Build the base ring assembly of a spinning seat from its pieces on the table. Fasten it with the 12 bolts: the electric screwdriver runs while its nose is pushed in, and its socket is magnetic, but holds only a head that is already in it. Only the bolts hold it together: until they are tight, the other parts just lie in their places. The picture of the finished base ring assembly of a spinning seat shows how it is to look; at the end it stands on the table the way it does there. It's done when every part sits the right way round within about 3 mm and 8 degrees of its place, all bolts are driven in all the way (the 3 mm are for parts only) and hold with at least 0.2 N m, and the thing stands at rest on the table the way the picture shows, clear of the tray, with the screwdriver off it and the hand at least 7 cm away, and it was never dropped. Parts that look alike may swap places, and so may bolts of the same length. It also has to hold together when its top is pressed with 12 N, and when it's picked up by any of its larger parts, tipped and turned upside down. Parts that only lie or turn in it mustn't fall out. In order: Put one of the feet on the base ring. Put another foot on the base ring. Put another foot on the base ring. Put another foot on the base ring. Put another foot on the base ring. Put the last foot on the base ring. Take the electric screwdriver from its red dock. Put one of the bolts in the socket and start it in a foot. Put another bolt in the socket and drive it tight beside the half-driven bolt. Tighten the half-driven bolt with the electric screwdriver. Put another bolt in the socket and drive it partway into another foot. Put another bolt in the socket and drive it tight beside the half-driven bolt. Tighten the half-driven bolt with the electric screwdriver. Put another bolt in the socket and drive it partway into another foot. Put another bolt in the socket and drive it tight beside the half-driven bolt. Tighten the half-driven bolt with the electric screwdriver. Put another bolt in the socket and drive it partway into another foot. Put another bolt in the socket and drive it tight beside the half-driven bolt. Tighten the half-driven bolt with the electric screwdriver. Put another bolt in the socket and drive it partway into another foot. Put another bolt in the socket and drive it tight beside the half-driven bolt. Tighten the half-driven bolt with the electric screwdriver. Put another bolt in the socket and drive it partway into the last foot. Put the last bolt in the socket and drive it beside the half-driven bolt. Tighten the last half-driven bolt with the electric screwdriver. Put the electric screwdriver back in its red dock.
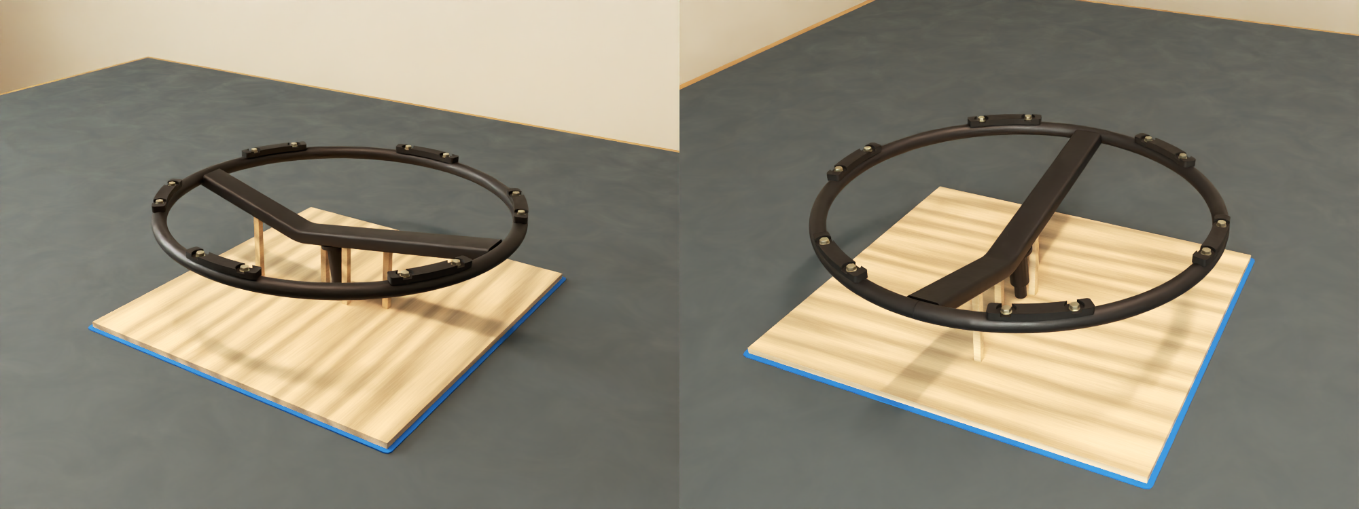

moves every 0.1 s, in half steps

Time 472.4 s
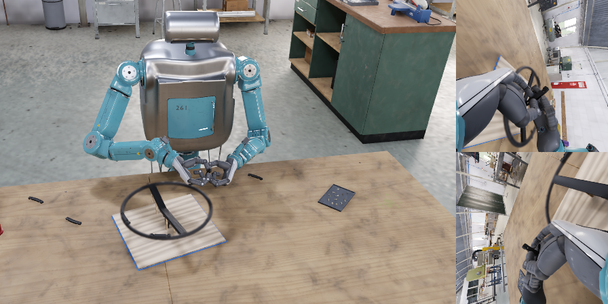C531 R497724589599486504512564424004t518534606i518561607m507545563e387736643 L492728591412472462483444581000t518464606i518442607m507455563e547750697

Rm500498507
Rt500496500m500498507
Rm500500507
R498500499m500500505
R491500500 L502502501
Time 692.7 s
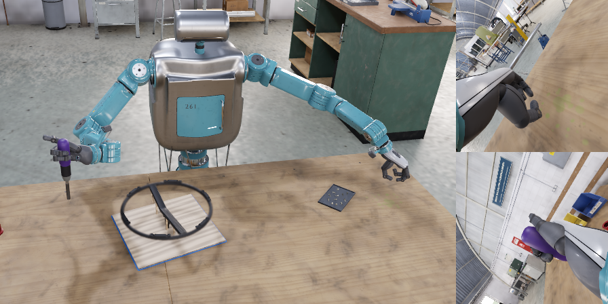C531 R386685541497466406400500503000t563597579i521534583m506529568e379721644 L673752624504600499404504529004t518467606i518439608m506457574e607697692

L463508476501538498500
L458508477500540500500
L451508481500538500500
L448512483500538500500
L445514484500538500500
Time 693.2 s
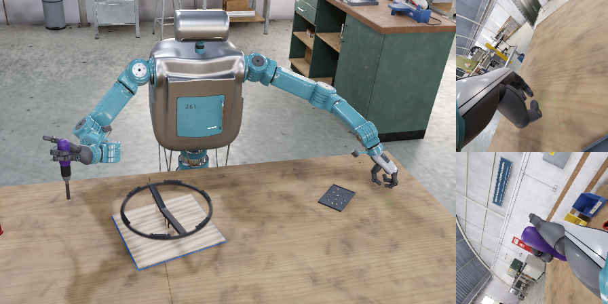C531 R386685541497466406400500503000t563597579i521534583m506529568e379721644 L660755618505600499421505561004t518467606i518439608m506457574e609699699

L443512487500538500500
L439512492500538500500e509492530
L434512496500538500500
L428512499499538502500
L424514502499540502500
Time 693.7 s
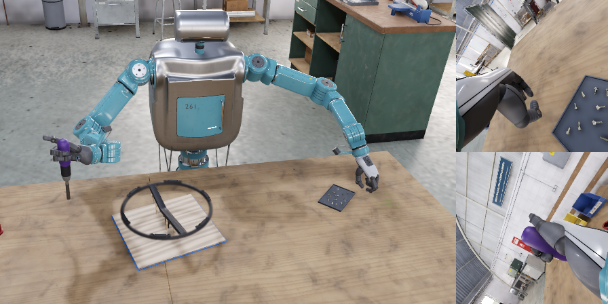C531 R386685541497466406400500503000t563597579i521534583m506529568e379721644 L642758616505600497447505585004t518467606i518439608m506457574e611697707

L422512506499538502500
L423512508499536502500
L429510509500532504500
L445508509500526504500
L462506507499518502500
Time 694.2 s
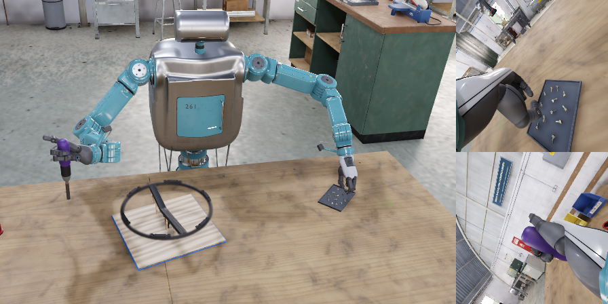C531 R386685541497466406400500503000t563597579i521534583m506529568e379721644 L624761617502600495474505596004t518467606i518439608m506457574e612696713

L479504505499510502500
L492502502
hold
hold
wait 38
L497502501
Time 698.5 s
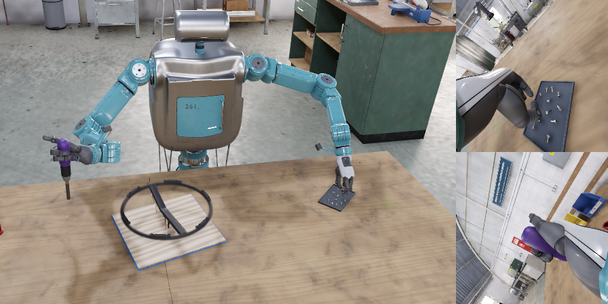C531 R386685541497466406400500503000t563597579i521534583m506529568e379721644 L622761618501600495476505597004t518467606i518439608m506457574e612696714

L494510499
L487520495
L481532492
L481538492501500498500
L487536495
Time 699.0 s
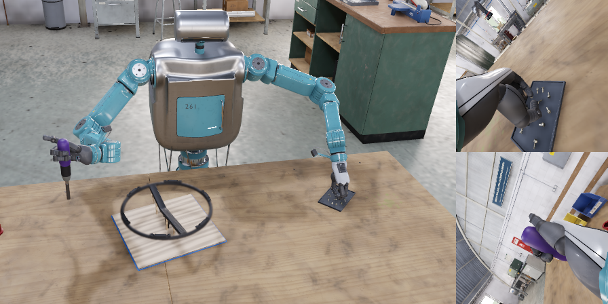C531 R386685541497466406400500503000t563597579i521534583m506529568e379721644 L618768616502600495476505597004t518467606i518439608m506457574e611699712

L494528499
L497518501
L500510500
L500506500
hold
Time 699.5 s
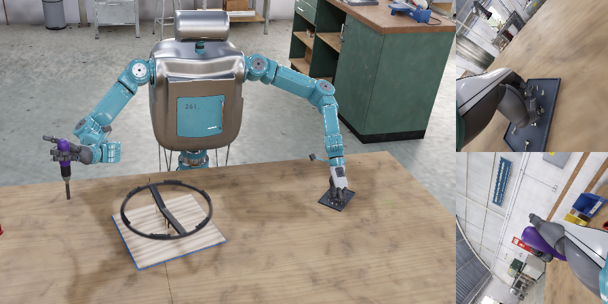C531 R386685541497466406400500503000t563597579i521534583m506529568e379721644 L618772616502600495476505597004t518467606i518439608m506457574e610702711

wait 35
L500502500
hold
L500504500t500498500i500501500
Lt500498499
L500504500t501496498i501503498m500500497
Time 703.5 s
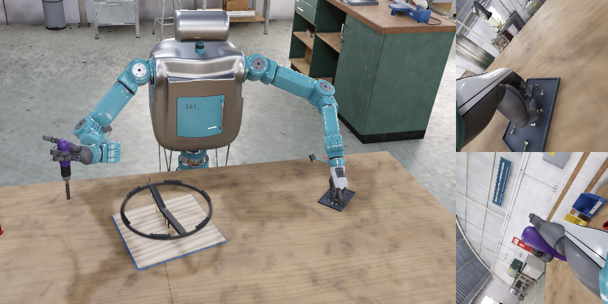C531 R386685541497466406400500503000t563597579i521534583m506529568e379721644 L618772616502600495476505597002t518465606i518440608m506457574e610702711

Li501504498
Lm500500497
L500502500m500500497
Li500500501m500500497
L500502500t500499500i500501500m500500497
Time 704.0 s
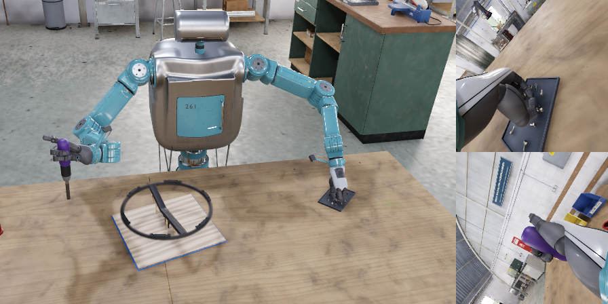C531 R386685541497466406400500503000t563597579i521534583m506529568e379721644 L618773616502600495476505597000t518462604i519444606m507457569e610702711

L500504500t500498500m500500497
Li500502500m500500497
L501504503m500500497
Lt500499500m500500497
Lt500499500i500501500m500499498
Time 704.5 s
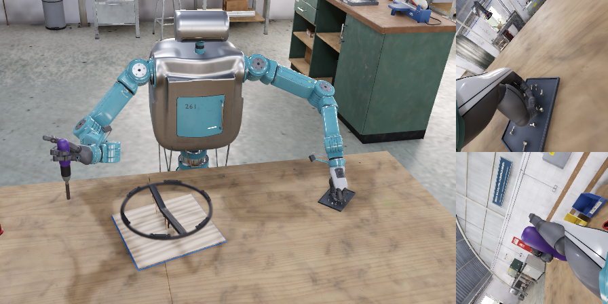C531 R386685541497466406400500503000t563597579i521534583m506529568e379721644 L618773616502600495476505597000t519460604i519446606m507457565e610702711

Lt500499500
Lm500499499
Lt500499500i500501500
hold
hold
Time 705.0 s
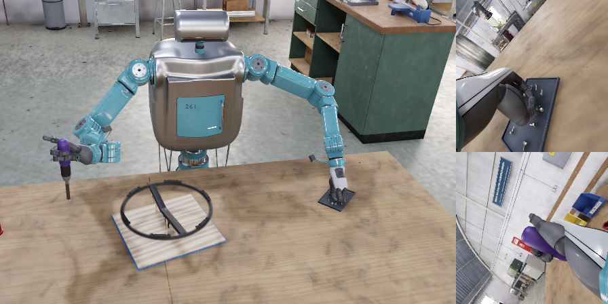C531 R386685541497466406400500503000t563597579i521534583m506529568e379721644 L618773616502600495476505597000t519460604i519446606m507455563e610702711

hold
Li500502500
hold
hold
Lt499498500
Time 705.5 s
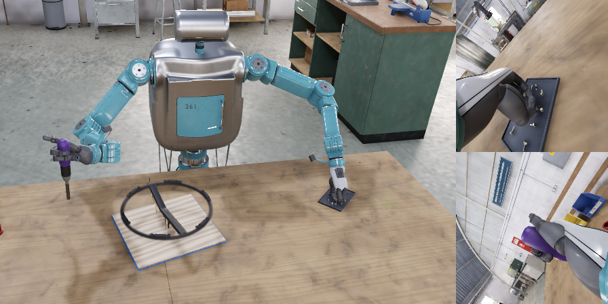C531 R386685541497466406400500503000t563597579i521534583m506529568e379721644 L618773616502600495476505597000t519460604i519446606m507455563e610702711

Le487538511
Lt500498500
L503502504
R507496499498498499500 L502490501
R519494499496494500500 L502476501i500503499
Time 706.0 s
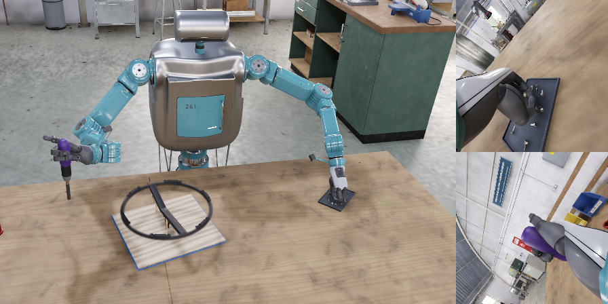C531 R387685541498464407400500502000t563597579i521534583m506529568e380721644 L618771616502600495476505597000t518459605i519446607m507455563e608706712

R535488498488488501500 L499462502499502497500t500498499
R548484499482482499500 L493458505498504495500
R563480498478478499500 L484452512497506489500
R574476497475474500500e518502487 L476444519496510482500
R582476499474470502500 L467442523495514475500
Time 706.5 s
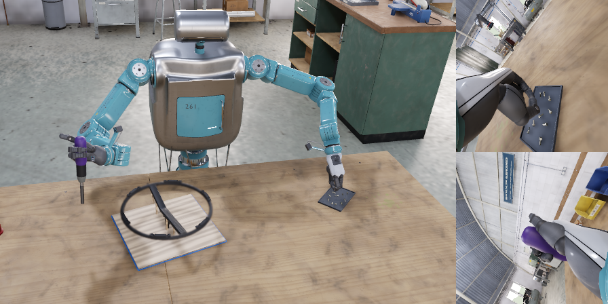C531 R403679541515447417402499483000t563597579i521534583m506529568e384723642 L614758619512599492483510598000t518459605i519446607m507455563e611700717

R585478503477470501500 L457444525494516469500
R589480507478468502500 L452446522493518467500
R591478508478466502500i500500488 L451446519493518467500
R592480511481466501500e521498486 L450448516493518467500
R596482516483466502500 L449448514493518467500
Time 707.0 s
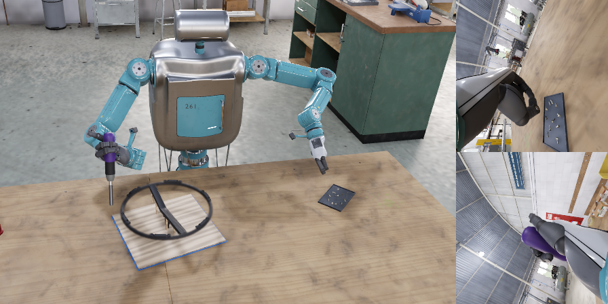C531 R428674544538432437411492455000t563597579i521534583m506528567e390724638 L602744624540590482503518598000t518459605i519446607m507455563e613692723

R598486517483464502500i501500488 L447450510493518467500
R600488518485464503500e523496483 L447454505493518467500
R600490522486464504500 L445462500493518467500
R602490526487462507500 L444466495494518465500
R602490526490462506500 L444472490494518465500
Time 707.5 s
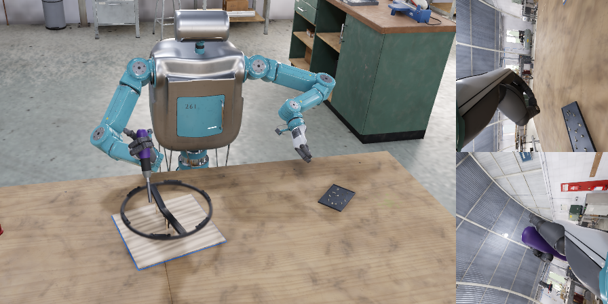C531 R456671551557427463431482430000t563597579i521534583m506528567e398724635 L589732623562572468526520595000t518459605i519446607m507455563e612697719

R602490526492462507500i501500488e524488481 L442480485493518467500
R600496529495464509500 L441486479491518466500
R599500531495464509500 L436490475492518464500
R598504533497464510500 L435498469494518465500e469554444
R600504534499464511500 L433502464493518467500
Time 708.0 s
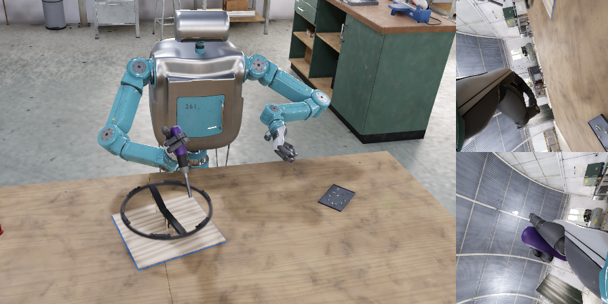C531 R483671561570430487459475412000t563597579i521533583m506528567e405722630 L573728616574547453546514587000t518459605i519446607m507455563e605712706

R601504536501466512500e528482481 L431510460491518466500
R603506537502466513500i501500488 L430516457491518466500
R602508539504468514500 L427522454493520467500
R600508543505470516500 L425526453493520467500
R597506543507470517500 L424530452492518464500e451530451
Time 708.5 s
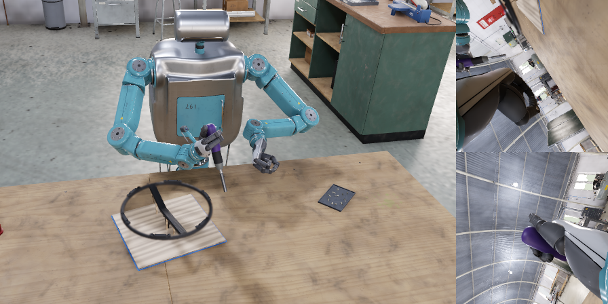C531 R510673572578438508490475404000t563597578i521533582m506528567e415718626 L554732603576519438563502578000t518459605i519446607m507455563e593724693

R594508544508472515500 L423532449491518466500
R595512542509474516500e540484490 L429530450494518469500
R597516543510476519500 L441528457495516475500
R597514543512478520500 L458520468496512482500
R596516545514480521500 L474514481498508487500
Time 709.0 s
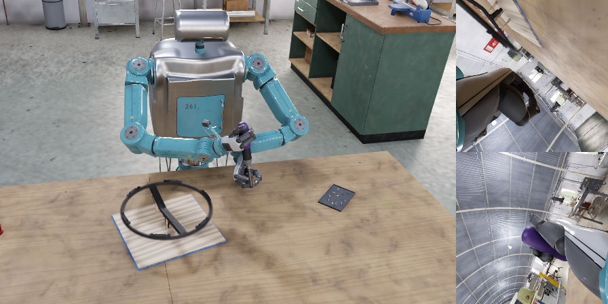C531 R536677585584449521516486402000t563597578i521533582m506528567e427716625 L538738591570498428571489569000t518459605i519446607m507455563e582729682

R596512545515484519500e559502509 L487506491
R594510544516488520500
R585508544516492518500
R570510543514494517500
R546516532511498513500 Lt501498499
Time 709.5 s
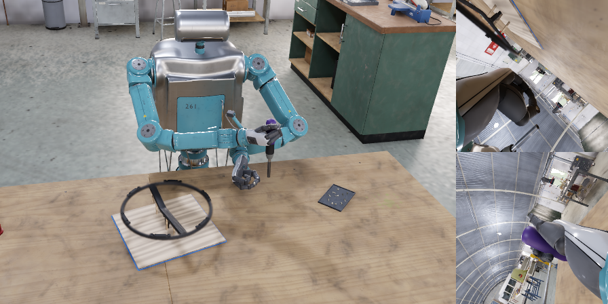C531 R558681597588459523526502403000t563597578i521533582m506528567e441714627 L537739590569497428572488569000t518459605i519446607m507455563e580729681

R524518522506500510500i501500488
R506514515503500506500
R498508508
R496504503
hold
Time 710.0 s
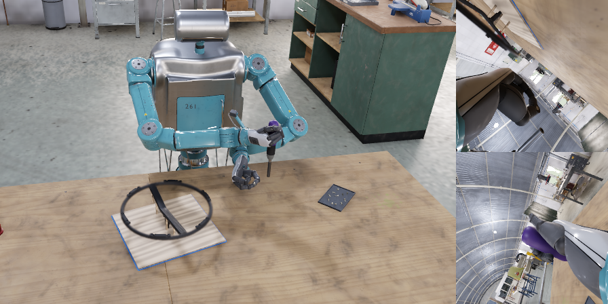C531 R559684600590461522526505403000t563597578i521533582m506528567e442712626 L537739590569497428572488569000t518459605i519446607m507455563e581729681

R500498500499500502500
hold
hold
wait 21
R487498495
R468496487
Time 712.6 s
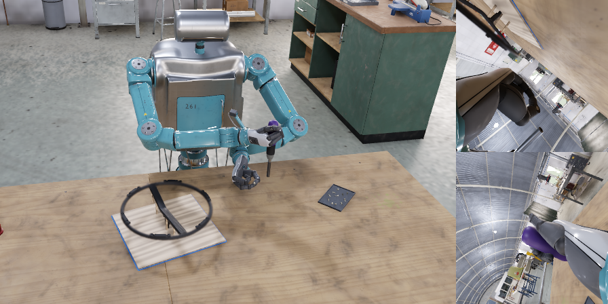C531 R558684599590462522526505403000t563597578i521533582m506528567e441712625 L537739590569497428572488569000t518459605i519446607m507455563e581729681

R454498480
R448504479
R461512484
R478516490e480514503
R492514498
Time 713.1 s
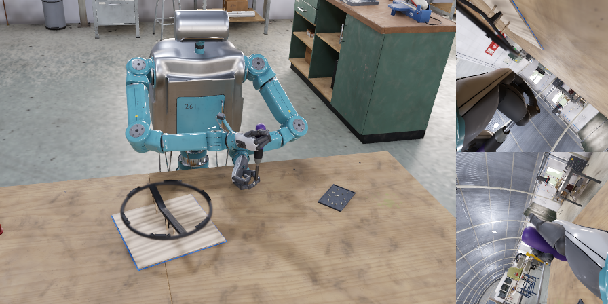C531 R548686595590462522526505403000t563597578i521533582m506528567e431714624 L537739590569497428572488569000t518459605i519446607m507455563e581729681

hold
hold
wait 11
R500500500
R498502499
R498506499
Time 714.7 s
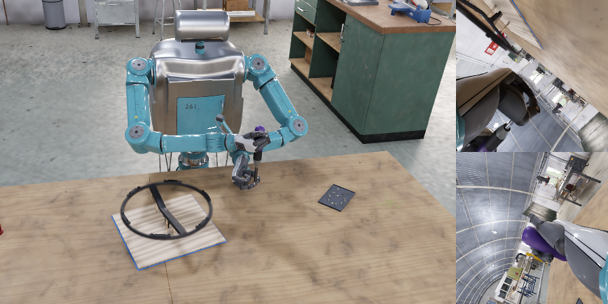C531 R548687595590462522526505403000t563597578i521533582m506528567e431715625 L537739590569497428572488569000t518459605i519446607m507455563e581729681

R501510498
R503514499
R502516501
R500516500
R500514500
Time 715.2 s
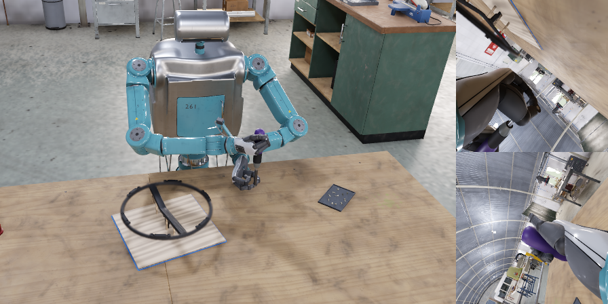C531 R548690595590462522526505403000t563597578i521533582m506528567e431718626 L537739590569497428572488569000t520460605i519446607m507455563e581730681

R499508502i500500488 Lt499497499
R499498502
R497490501
R495488502
R495488502
